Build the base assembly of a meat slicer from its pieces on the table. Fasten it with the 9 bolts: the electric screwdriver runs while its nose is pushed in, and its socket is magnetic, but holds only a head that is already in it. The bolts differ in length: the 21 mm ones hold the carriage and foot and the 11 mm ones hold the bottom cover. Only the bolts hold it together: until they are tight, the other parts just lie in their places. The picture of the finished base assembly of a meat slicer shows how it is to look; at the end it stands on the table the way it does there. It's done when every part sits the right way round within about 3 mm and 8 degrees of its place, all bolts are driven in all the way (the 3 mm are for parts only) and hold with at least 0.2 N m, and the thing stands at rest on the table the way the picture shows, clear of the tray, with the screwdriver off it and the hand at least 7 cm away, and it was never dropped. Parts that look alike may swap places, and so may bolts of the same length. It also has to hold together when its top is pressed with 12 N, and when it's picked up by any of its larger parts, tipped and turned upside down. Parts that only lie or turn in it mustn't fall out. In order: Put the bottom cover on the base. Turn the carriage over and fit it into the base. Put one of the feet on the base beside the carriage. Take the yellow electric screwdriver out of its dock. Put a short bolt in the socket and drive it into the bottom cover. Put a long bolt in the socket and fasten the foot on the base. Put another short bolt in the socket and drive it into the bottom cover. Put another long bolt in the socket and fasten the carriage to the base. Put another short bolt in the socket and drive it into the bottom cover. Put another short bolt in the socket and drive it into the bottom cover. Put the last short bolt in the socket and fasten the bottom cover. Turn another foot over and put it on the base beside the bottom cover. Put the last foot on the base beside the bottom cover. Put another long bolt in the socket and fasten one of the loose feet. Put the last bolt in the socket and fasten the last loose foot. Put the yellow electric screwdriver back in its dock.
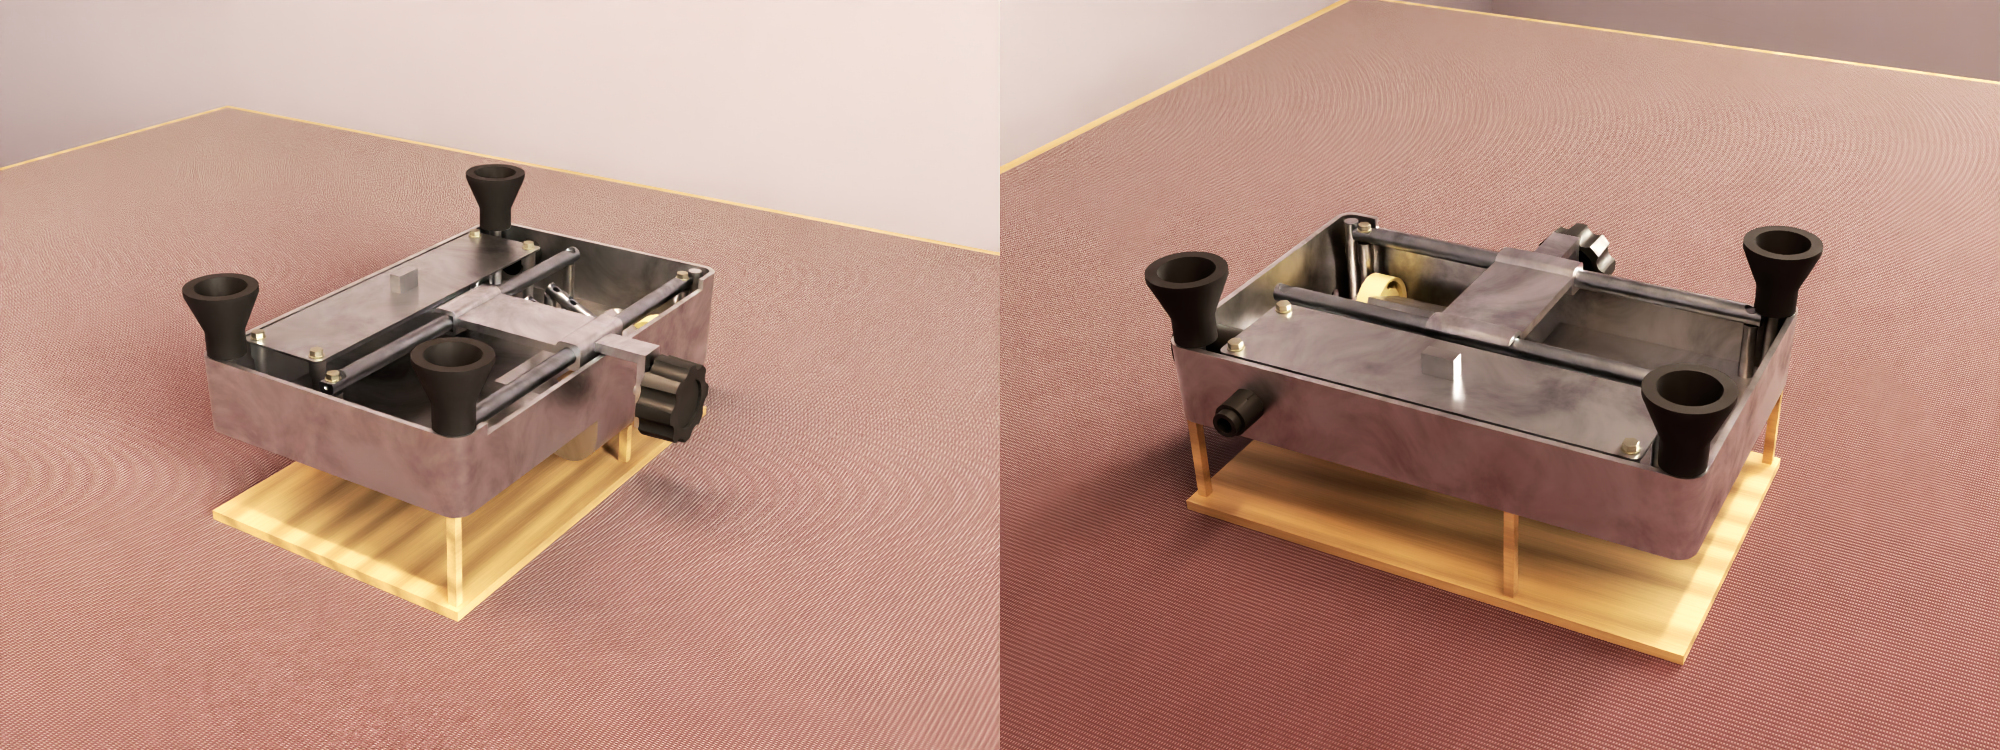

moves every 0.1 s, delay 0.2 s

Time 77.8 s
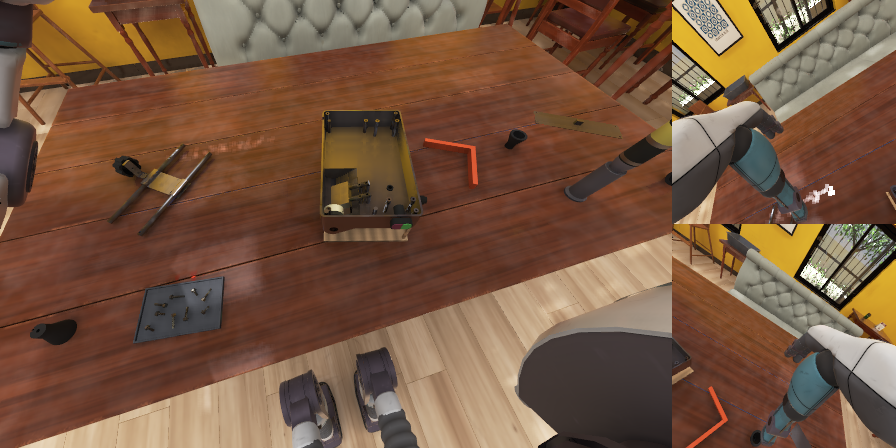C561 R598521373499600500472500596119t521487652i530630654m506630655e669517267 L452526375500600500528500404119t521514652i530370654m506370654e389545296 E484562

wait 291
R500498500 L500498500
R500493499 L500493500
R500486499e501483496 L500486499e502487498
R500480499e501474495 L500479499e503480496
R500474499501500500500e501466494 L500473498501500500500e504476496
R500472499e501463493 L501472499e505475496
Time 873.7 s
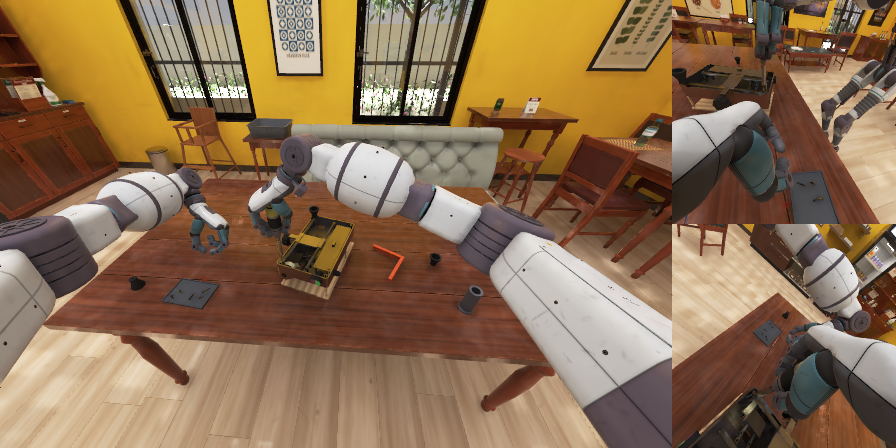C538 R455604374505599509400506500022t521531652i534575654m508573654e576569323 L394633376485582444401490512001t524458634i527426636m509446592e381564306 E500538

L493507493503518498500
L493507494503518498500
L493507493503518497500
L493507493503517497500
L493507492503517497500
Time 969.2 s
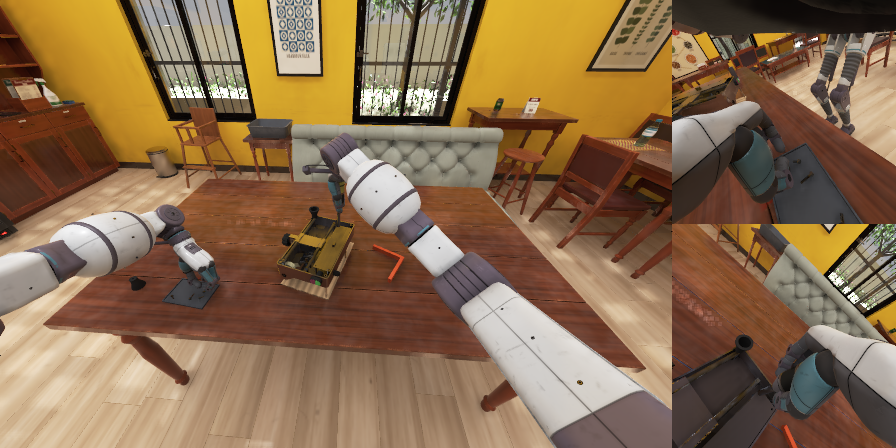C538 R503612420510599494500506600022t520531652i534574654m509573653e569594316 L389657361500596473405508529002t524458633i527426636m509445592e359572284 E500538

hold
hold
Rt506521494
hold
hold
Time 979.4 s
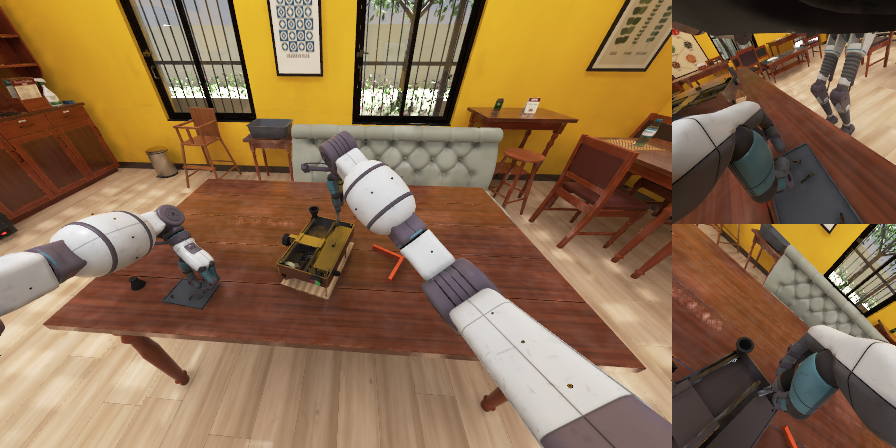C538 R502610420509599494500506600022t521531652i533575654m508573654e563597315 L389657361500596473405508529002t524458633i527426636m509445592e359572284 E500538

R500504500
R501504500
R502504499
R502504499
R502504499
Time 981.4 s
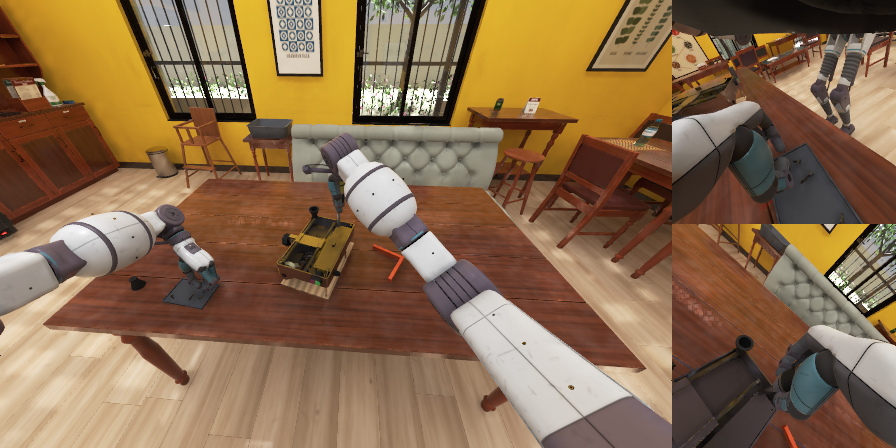C538 R503611420510599494499506600022t518531652i533574654m508574654e564598314 L389657361500596473405508529002t524458633i527426636m509445592e359572284 E500538

hold
hold
hold
hold
Rt506521494
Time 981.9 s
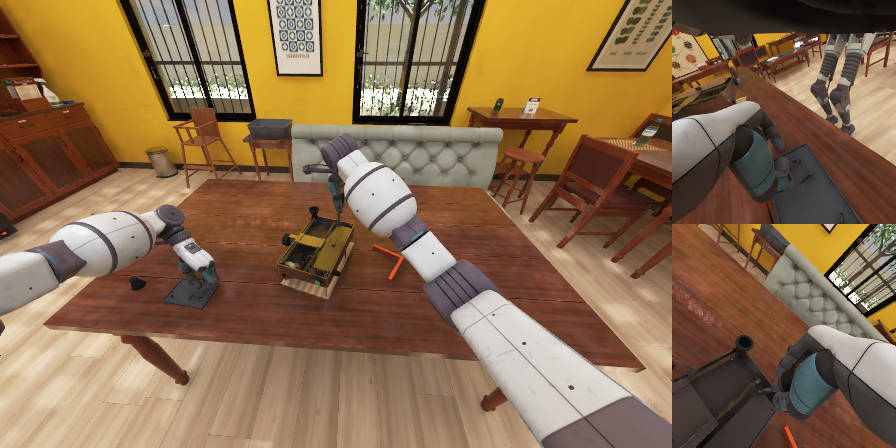C538 R503611420510599494499506600022t520531652i533574654m508573654e564598314 L389657361500596473405508529002t524458633i527426636m509445592e359572284 E500538

hold
hold
hold
Ri498487495
hold
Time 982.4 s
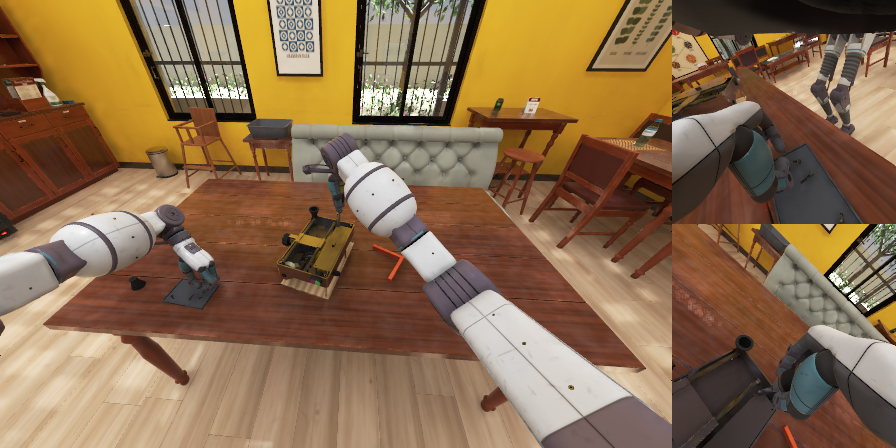C538 R503611420510599494499506600022t520531652i533574654m508573653e564598314 L389657361500596473405508529002t524458633i527426636m509445592e359572284 E500538

hold
Rt506521494
hold
hold
hold
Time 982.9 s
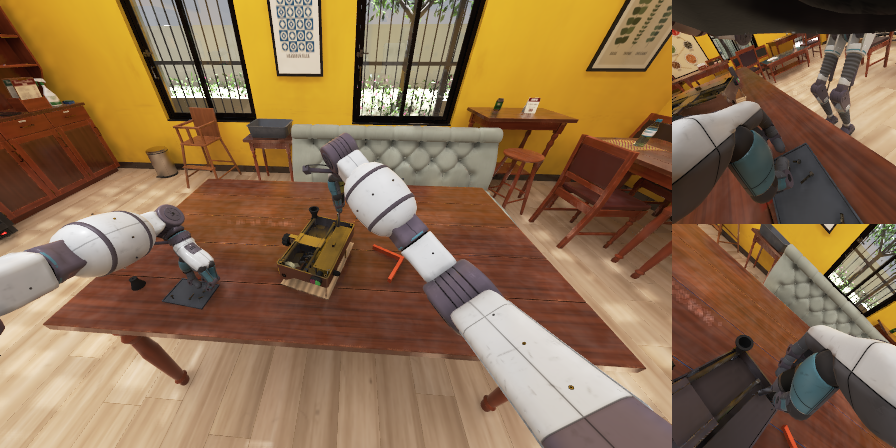C538 R503611420510599494499506600022t520531652i533574654m508573653e564598314 L389657361500596473405508529002t524458633i527426636m509445592e359572284 E500538

hold
Rt507521494
hold
hold
hold
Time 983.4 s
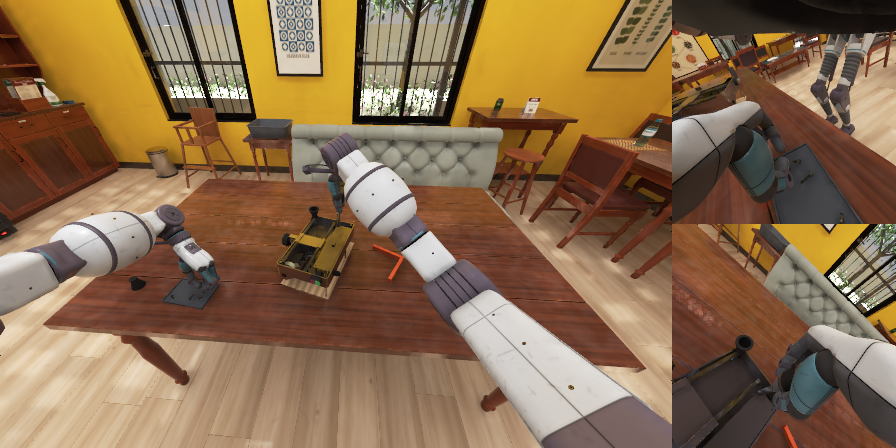C538 R503611420510599494499506600022t521531652i533574654m508573653e564598314 L389657361500596473405508529002t524458633i527426636m509445592e359572284 E500538

hold
hold
hold
hold
hold
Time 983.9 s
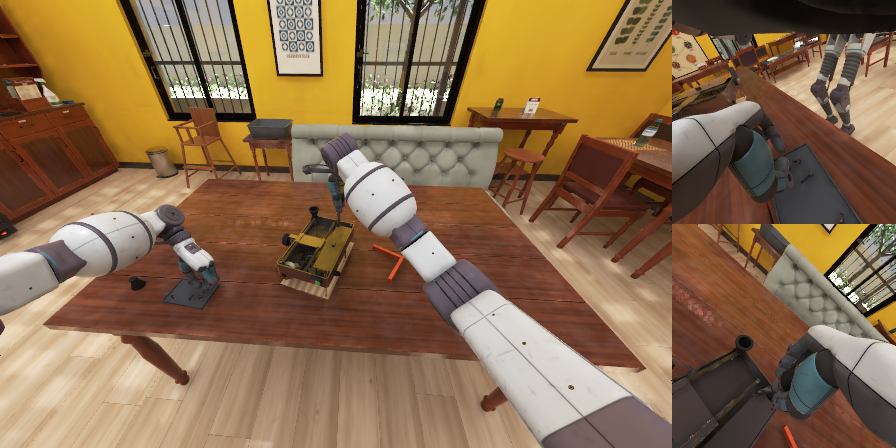C538 R503611420510599494499506600022t521531652i533574654m508573653e564598314 L389657361500596473405508529002t524458633i527426636m509445592e359572284 E500538

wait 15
Ri497486495
hold
hold
Ri498486495
hold
hold
hold
hold
hold
hold
hold
hold
hold
hold
hold
hold
L500501499500501500500
R500502500 L499503498
R500499500 L498506495500501500500e499498499
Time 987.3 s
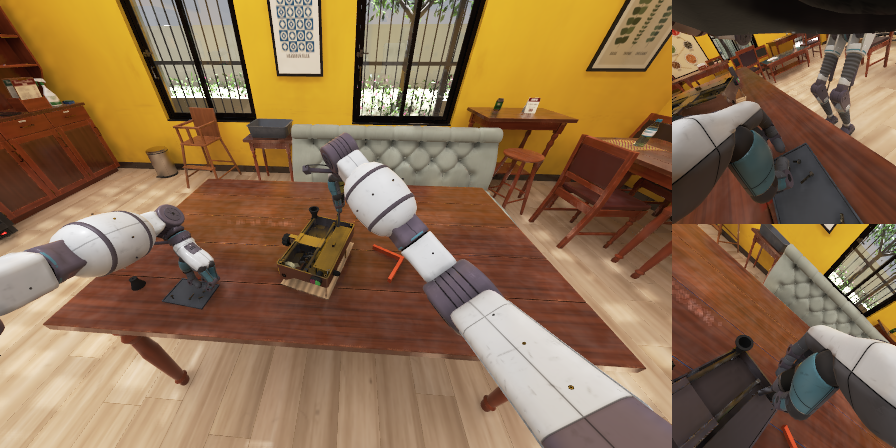C538 R503611420510599494500506600022t521531652i533575654m508573653e564598314 L389657361500596473405508529002t524458633i527426636m509445592e359572284 E500538

R500495500 L497510493500501499500
R500490500 L497511492500502499500
R499483499 L497512493
R499475500 L498509496
R500475500t505521494e502485508 L499507498
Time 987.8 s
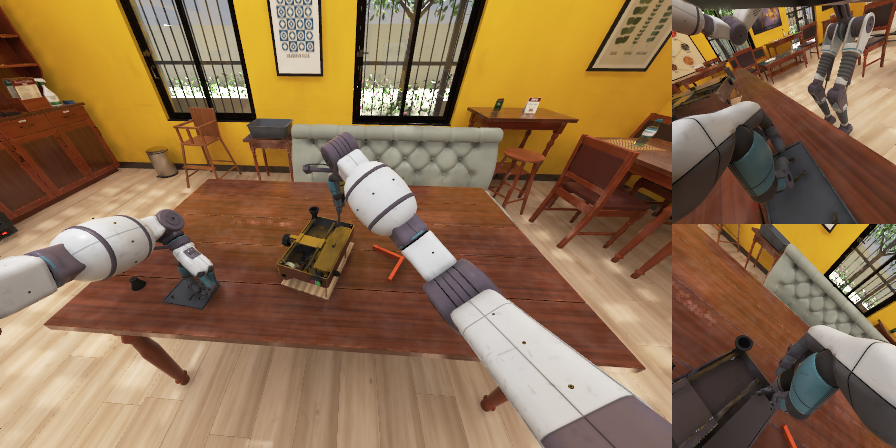C538 R503611420510599493500507600022t522531652i533575654m508573654e564598314 L388661358500596473405509531002t524458633i527426636m509445592e358573283 E500538

R500480500e506484509 L501505499
R501485500e508484507
R500490500t504521494 L500501500
Lt500500501
hold
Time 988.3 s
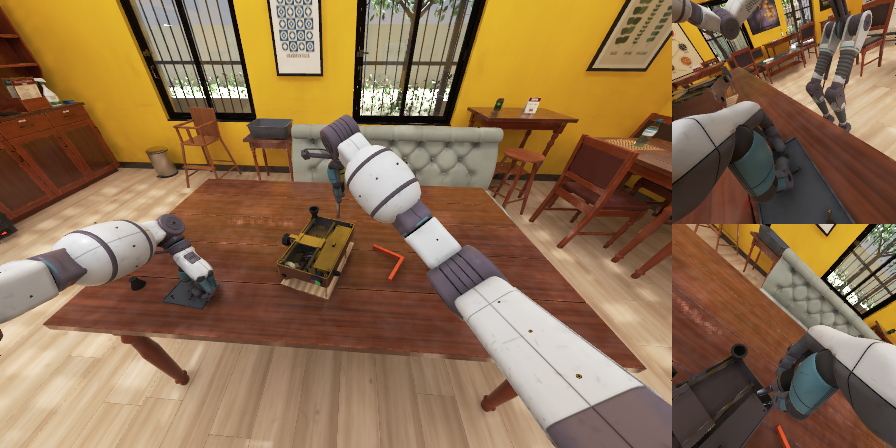C538 R503600420510599494500507600022t522531652i533575654m508573654e566590318 L388664357500596473406509532002t524458633i527426636m509445592e359574282 E500538

Rm500496499
hold
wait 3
Lt500498500i500503500
Lt500496500i500505500
Lt500496500i501505500
